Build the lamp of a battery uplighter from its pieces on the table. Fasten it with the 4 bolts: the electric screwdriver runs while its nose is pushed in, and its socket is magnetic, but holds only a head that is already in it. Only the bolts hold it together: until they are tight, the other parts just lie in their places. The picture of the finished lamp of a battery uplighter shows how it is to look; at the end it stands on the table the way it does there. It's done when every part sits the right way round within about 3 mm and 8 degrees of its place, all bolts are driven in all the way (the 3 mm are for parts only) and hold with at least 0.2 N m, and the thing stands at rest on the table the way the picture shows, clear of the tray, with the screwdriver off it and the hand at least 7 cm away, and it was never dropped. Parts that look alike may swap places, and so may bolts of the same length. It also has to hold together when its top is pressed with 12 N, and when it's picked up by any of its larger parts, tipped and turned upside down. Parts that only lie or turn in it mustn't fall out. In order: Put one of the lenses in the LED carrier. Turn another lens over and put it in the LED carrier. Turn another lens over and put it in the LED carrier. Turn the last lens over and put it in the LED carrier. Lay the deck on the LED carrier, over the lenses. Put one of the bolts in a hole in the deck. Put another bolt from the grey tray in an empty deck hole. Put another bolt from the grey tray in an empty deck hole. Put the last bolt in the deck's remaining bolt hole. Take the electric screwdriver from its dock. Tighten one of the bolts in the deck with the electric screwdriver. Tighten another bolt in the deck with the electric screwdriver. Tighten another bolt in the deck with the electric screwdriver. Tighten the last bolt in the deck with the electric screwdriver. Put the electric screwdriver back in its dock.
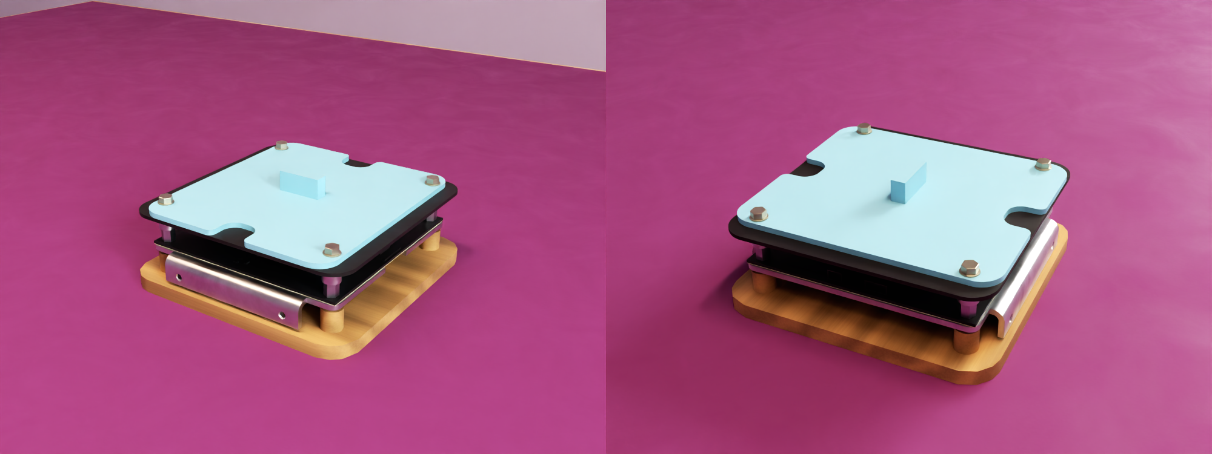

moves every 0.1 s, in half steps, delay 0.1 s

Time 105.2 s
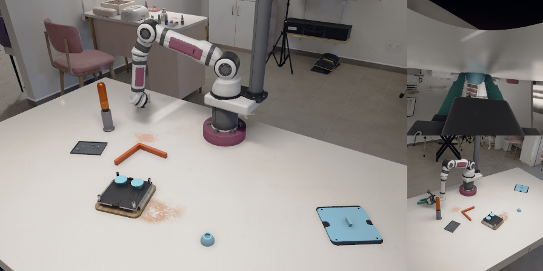C532 R427671600492545589400500491037

R505464483483498507500
R507472470473498509500
R510482464467500510500
R510490464465500510500
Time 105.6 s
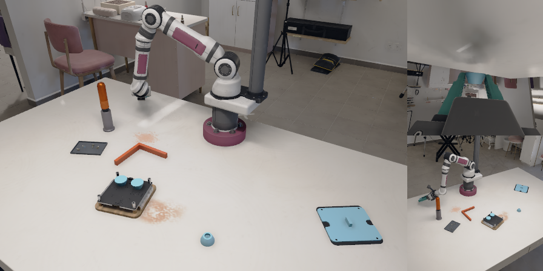C532 R428664595488557582401494490037

R508496464463502511500
R508498464463502511500
R509500462464502513500
R509502462464504513500
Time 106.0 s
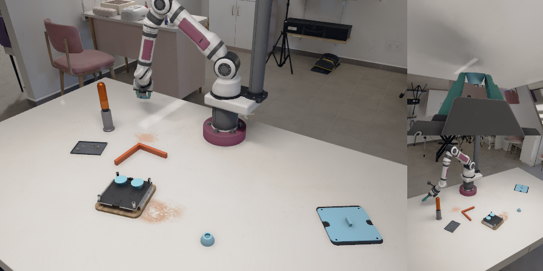C532 R430663587483575564402483493037

R509502462463506511500
R510502464463506511500
R508502464464506513500
R510502464464508513500
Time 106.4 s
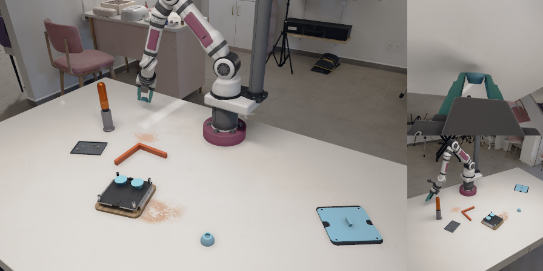C532 R432663579478587544404474503037

R509502462466508512500
R507504462465508510500
R507504462463508511500
R507502462463510511500
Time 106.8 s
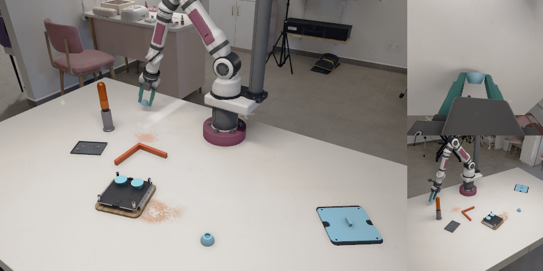C532 R434663571472593522407468516037

R509502462465510510500
R509504462465510508500
R508504464465510508500
R508504464465510508500
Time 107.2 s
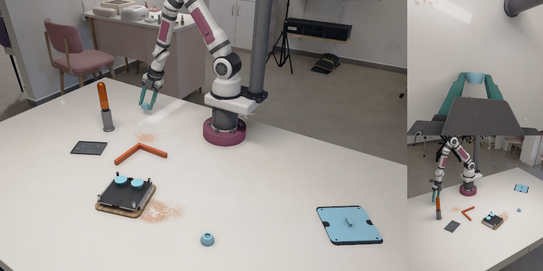C532 R435663562466594500411468532037

R508502464465510508500
R508502464465510508500
R508502466465510506500
R506502468465510506500
